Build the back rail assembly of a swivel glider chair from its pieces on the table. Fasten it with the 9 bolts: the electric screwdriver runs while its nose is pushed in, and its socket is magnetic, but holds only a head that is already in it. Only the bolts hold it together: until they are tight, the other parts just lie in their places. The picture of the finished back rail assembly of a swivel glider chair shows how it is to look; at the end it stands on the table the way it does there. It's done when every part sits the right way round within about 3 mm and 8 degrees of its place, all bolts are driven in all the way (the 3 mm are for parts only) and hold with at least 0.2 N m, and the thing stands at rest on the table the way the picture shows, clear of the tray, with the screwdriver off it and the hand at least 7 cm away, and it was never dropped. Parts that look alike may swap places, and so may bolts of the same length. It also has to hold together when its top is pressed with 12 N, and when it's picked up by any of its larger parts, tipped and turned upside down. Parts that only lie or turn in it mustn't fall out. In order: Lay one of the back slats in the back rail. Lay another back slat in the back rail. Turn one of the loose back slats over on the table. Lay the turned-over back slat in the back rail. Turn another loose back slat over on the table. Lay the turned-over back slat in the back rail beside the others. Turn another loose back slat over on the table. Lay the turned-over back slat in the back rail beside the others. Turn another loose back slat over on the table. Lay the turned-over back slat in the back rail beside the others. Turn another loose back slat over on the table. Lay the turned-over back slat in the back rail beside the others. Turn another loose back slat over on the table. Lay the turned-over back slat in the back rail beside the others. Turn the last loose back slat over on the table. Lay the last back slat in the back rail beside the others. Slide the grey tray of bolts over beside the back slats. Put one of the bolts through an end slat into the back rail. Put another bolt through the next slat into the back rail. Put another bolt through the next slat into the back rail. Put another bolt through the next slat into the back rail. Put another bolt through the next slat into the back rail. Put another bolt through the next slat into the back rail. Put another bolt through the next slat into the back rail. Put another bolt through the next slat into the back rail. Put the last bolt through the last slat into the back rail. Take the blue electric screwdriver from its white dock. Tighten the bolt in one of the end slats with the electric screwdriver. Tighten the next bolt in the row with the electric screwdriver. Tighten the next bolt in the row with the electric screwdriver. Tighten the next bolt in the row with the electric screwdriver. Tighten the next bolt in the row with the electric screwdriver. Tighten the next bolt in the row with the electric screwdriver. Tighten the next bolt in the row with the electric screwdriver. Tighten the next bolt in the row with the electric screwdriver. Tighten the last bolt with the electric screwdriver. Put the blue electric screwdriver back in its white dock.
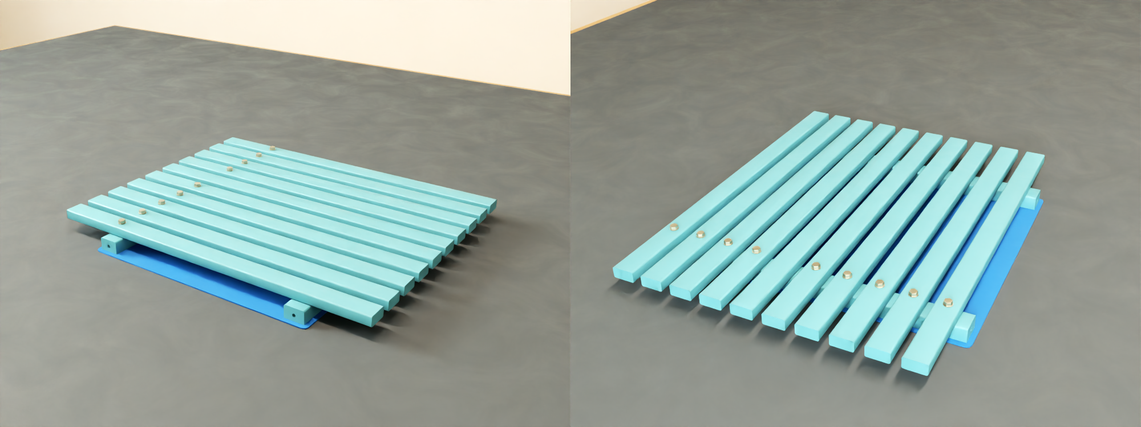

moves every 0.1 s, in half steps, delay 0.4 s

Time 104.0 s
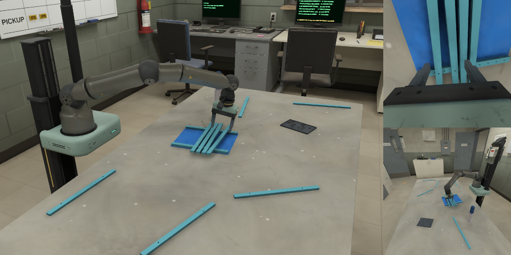C525 R533676616483598506407482533076e458598590

hold
hold
hold
hold
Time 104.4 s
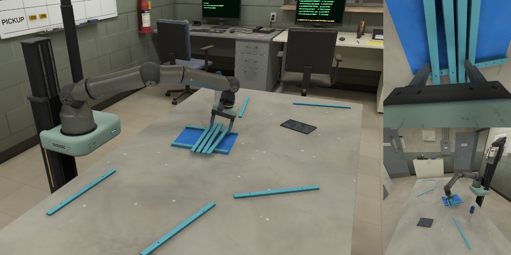C525 R532678616481598507407480532076e459600590

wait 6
R500500500498500501486
hold
hold
R500500500500500500492
hold
R500500500500500500495
hold
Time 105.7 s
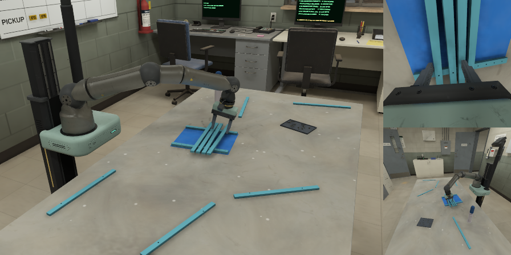C525 R533678616481598506407480532062e459600590

R500500500500500500497
hold
hold
hold
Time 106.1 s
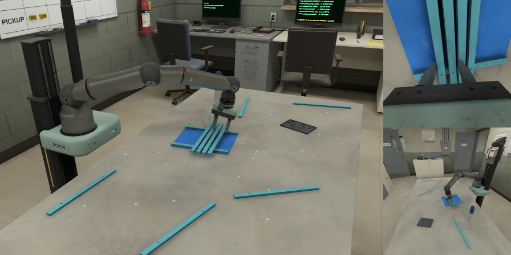C525 R533678616481598506407480532049e459600590

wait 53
R500498500500500500504
R502482496
R503466491
R478464474494502502500
R446474454487504502500
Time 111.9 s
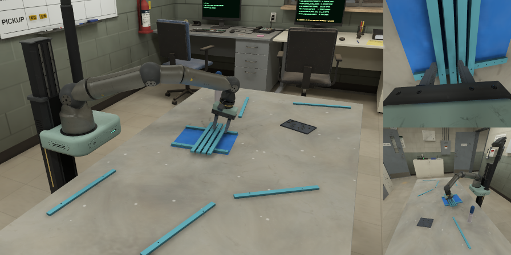C525 R533678616481598506407480532046e459600590

R426482443484504501500
R421488442484504501500
R419492443485504503500e450434464
R419494443483504504500
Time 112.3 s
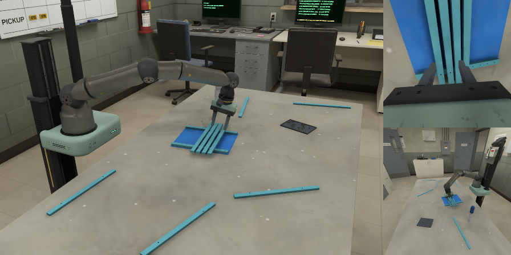C525 R529671612480598503408480534050e457595589

R421496442483504504500
R418494442483504504500
R418496442483504504500
R419496443483504504500
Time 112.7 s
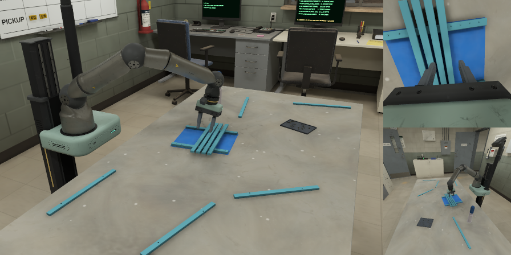C525 R511669599479597492409484539050e446578580

R420496445483502504500e452458493
R417498444483502504500
R416498443483502504500
R418498442483502504500
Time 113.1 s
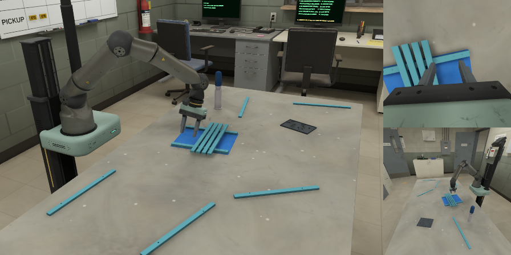C525 R493668586477595480411487544050e435566577

R418498442483504504500
R419498443483504504500
R421498442484502506500
R421498442484502506500
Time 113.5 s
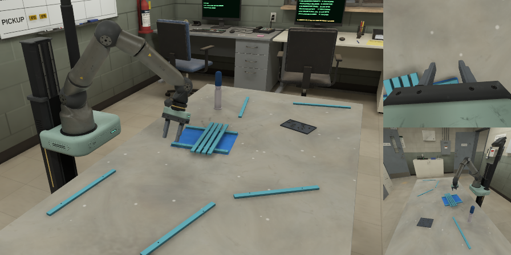C525 R474668573474591468412491546050e424556577

R419500443483502504500
R417502444482502505500e473486499
R417504444483502507500
R419504443484502506500
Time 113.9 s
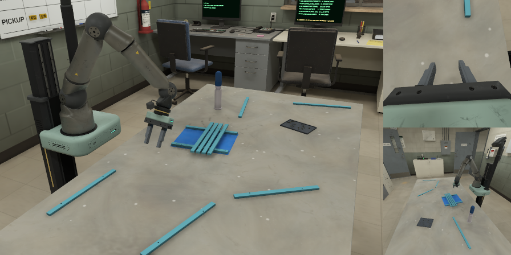C525 R456668560471586458413494549050e415550578

R420506445484502506500
R426508446484502506500
R441508458489502505500
R457506471492500503500
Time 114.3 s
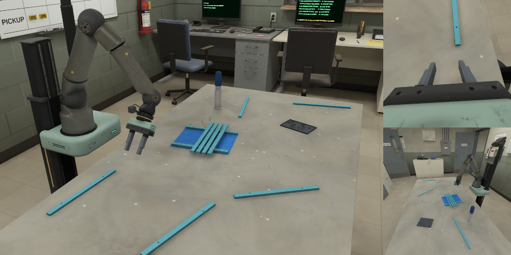C525 R438668547467578447414498551050e409546579

R477502484494500502500
R491500494
hold
hold
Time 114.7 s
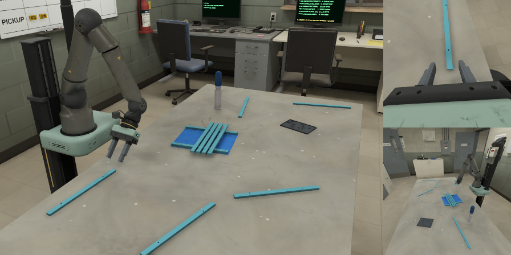C525 R423670536463572441415500552050e406546577

hold
hold
hold
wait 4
R500510500
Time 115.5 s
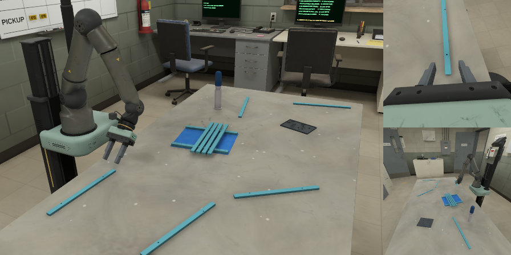C525 R421670535463570439415500552050e406546577

R503526501
R503536501
R500538500
R500532500
R500524500
R500516500
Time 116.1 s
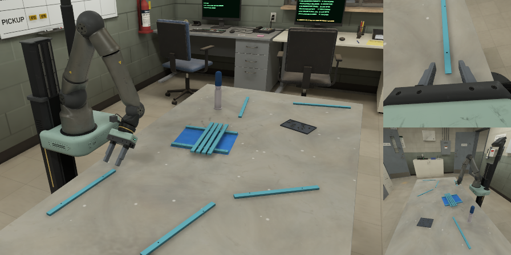C525 R421674535463570439415500552050e409547575

R501510502
R503506501
hold
hold
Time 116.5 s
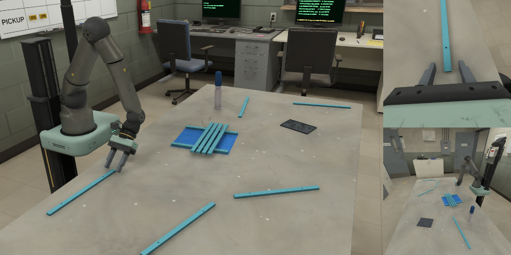C525 R421680535463570439415500552050e414552571

R499500498500500500463
hold
hold
hold
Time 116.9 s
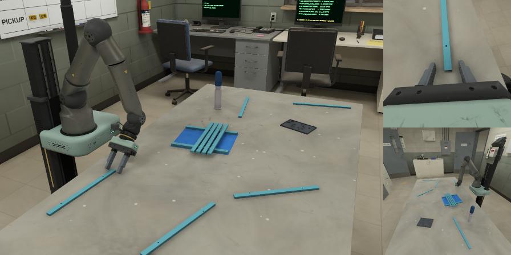C525 R421681535463570439415500552050e416554570

hold
R500500500500500500496
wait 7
R500490500
R500470500
R504446499505504497500
R514428496513512491500
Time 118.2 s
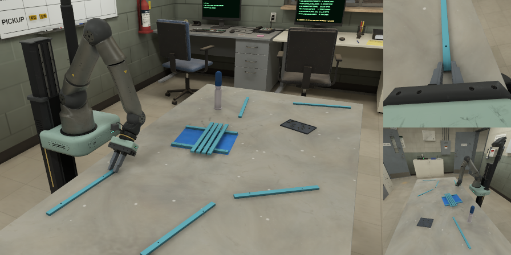C525 R421681535463570439415500552017e416554570

R522418493518518488500
R528416491522520486500
R531418492522520483500
R532422491521520481500
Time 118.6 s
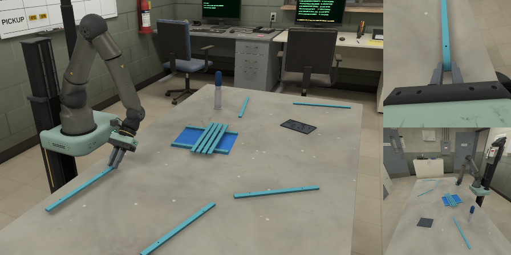C525 R422675535463572441415500553017e410548574

R532426491520522480500
R533428492520522480500
R532432493520522480500
R532434491519522478500
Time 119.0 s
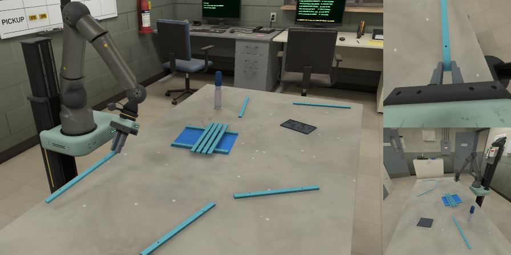C525 R428656533465584459424500565017e393539583

R532436491518520476500
R532438491515520476500
R532440491515522476500
R532442491515522476500
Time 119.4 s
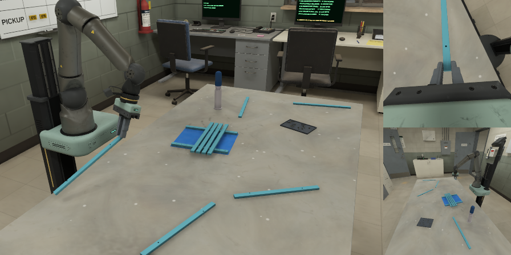C525 R435640532475594479436500577017e386536587

R532446491514522474500
R532450491511522473500
R532452491510522472500
R532454491510520472500
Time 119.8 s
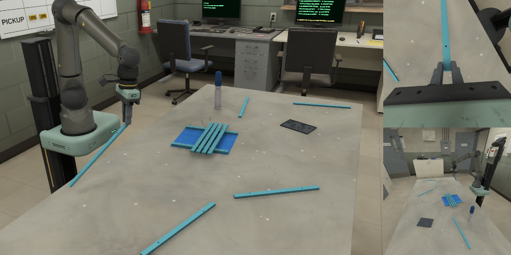C525 R442626530491599495450500587017e383536588

R532458491508520473500
R533464492507522471500
R533466492506522472500
R533470492506522472500
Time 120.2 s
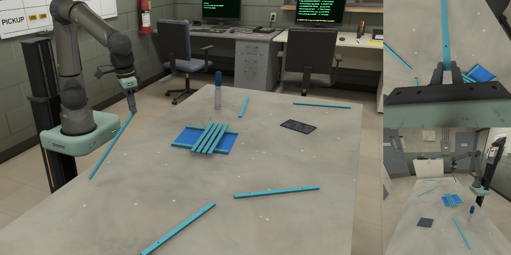C525 R450614528512599504466500594017e381535588

R533474492504522471500
R532478491502522470500
R534482490500522471500
R533488492500522471500
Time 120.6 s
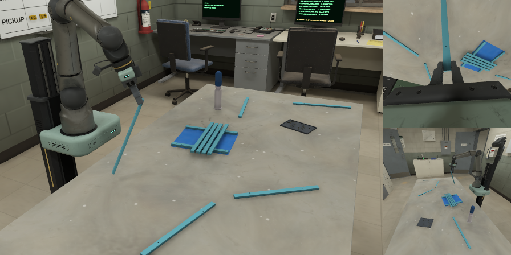C525 R457606526534594506482500598017e379535590

R533492492499520469500
R532494491497520471500
R534500490496522472500
R535510491495522470500
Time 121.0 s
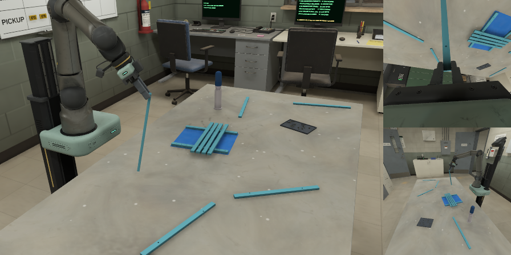C525 R465600524555583500499500600017e377534593

R533520492496520472500
R531524492494520473500
R528526491492518477500
R524530493492516481500
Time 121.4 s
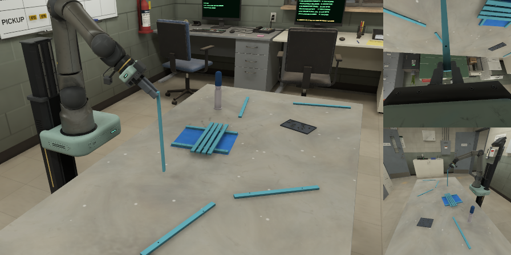C525 R473599522572568488515500599017e376534597

R523530495495514482500
R518530495495514482500
R501536502494512484500
R477544513493512486500
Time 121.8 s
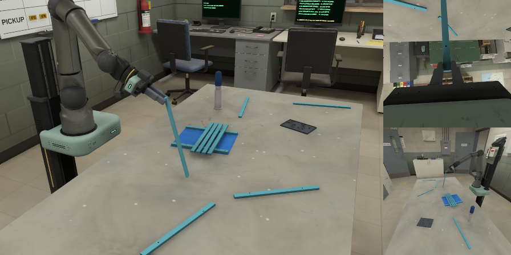C525 R480604520582551474530501595017e377534595

R451544523497508495500
R433540533503504508500
R425546535510502522500
R423548536515500531500
